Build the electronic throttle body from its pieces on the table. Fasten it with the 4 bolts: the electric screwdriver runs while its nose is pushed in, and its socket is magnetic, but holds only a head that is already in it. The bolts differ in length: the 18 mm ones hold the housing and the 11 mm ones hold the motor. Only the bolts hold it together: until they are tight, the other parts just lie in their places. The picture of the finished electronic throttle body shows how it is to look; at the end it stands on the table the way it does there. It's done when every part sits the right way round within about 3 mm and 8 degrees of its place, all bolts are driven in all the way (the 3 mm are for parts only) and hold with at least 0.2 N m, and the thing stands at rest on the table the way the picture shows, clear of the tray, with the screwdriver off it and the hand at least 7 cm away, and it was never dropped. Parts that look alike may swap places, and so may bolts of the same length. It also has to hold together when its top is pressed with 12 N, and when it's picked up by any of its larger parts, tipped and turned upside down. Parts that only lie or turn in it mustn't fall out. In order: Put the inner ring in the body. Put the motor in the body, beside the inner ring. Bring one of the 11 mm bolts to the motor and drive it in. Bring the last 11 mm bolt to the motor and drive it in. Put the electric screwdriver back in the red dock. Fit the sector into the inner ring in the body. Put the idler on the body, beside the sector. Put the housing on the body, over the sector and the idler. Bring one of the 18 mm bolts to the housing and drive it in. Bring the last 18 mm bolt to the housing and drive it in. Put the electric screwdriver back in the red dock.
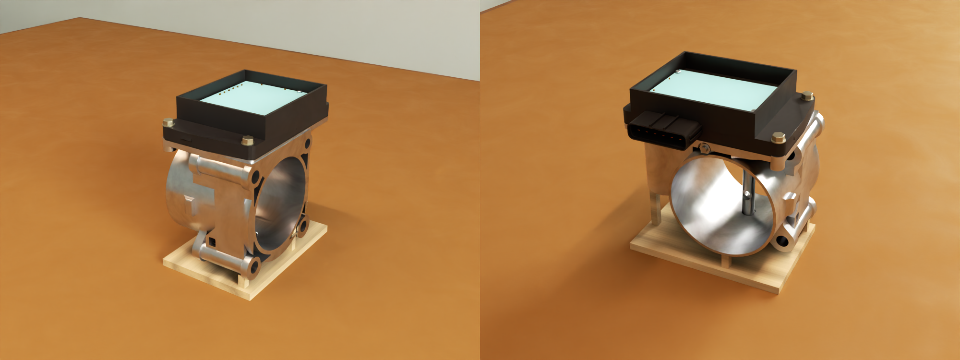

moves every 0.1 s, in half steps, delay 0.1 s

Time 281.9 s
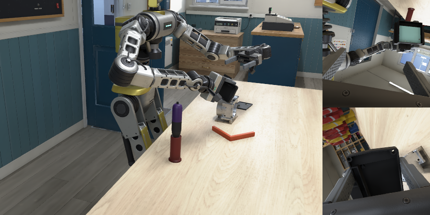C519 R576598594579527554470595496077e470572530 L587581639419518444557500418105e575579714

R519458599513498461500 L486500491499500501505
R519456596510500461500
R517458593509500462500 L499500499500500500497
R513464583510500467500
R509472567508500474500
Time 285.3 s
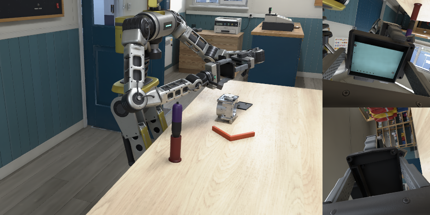C519 R582584627581483556514599509077e477603558 L577584632418516445555500417107e572584713

hold
L500500500500500500460
L500500500500500500460
L500500500500500500460
L500500500499500499490
L500500500499500499490
L500500500500500500490
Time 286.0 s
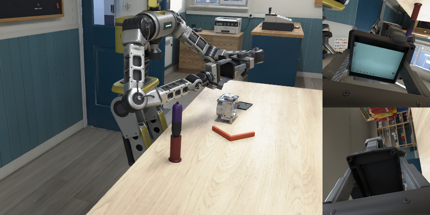C519 R582584627581483556514599509077e477603558 L577584632418516445555500417087e572584713

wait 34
R500500500500498500515
hold
hold
hold
hold
hold
R499500499
R488502492
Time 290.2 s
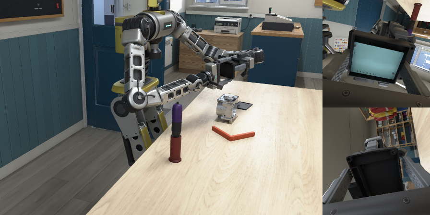C519 R582584627581483556514599509092e477602557 L577584632418516445555500417087e572584713

R471506480500500500503
R455508460496500504500
R442508442491500511497
R443504428482500519500 L500504500501502489500
R449500420475500526500 L499512501500506476500
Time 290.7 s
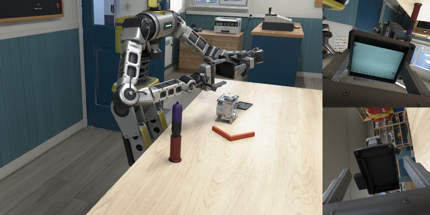C519 R571586616582491557508600504089e464591544 L577584632418517446555499417087e572583713

R453498416472500531500 L500520503499510460500
R455496414469500534495e466354420 L500526503498512450500
R461496424473498530500e476352438 L501524504498512450500
R469496439478498523500 L501522504499512457500
R473496446481498520500 L503518503500510465500
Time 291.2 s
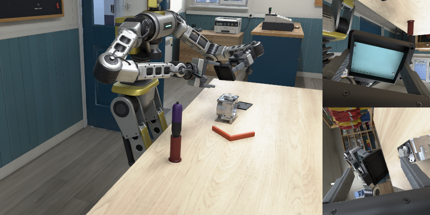C519 R559585595579528555481596479084e455554526 L577589632426548453542479412087e575579714

R474498448481500520500 L501518501502512466500
R474498448482500519500 L501516501502514466500
R474498451483498520503 L503516503503514468500
R476496449482498519496 L504516504503514468500
R468496438479496524500 L504518504503520462500
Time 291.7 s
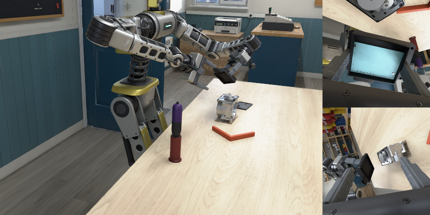C519 R552584581571551549464585462085e451528527 L578594633440570462523470407087e577576714

R456494419473496533500 L503522506505526452500
R449490408470496535500 L504524507510530448500
R449492408470494535495 L507524507514534447500
R451492407471494537500 L508522506517536450500e519466483
R449490405470494538500 L505522506518536451500e524452481
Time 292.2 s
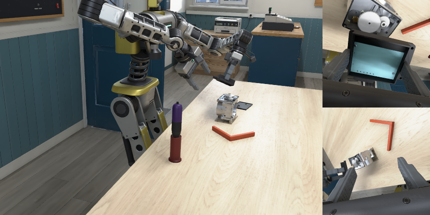C519 R539582558549580534445559441075e444514533 L579600635470594482483477404087e581569711

R448490404470494538500 L507528507518534457500
R448490404470494538496 L505536506516528467500
R448490404470494538500e521472502 L503538503511518479500
R449492405470494538500 L501532501505508490500
R456510421476494533500e528478499 L500520503
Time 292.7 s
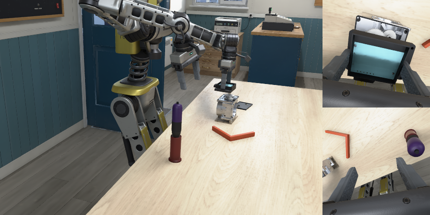C519 R525579532516598511435519427071e448507535 L580609636499600500456499410087e583566708

R467530443482496525500 L501508501500500500500
R481536464489498515500 L500502500
R492532485494500505503
R497520497
R500508500500500500496
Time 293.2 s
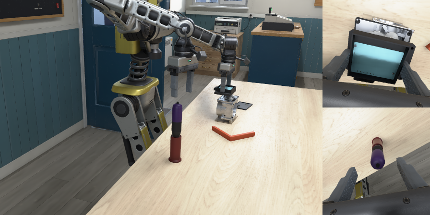C519 R519585521500600500435500424074e452507533 L580611636499600500455500411087e583567708

hold
hold
hold
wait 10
L510502493
L523506487501498499500
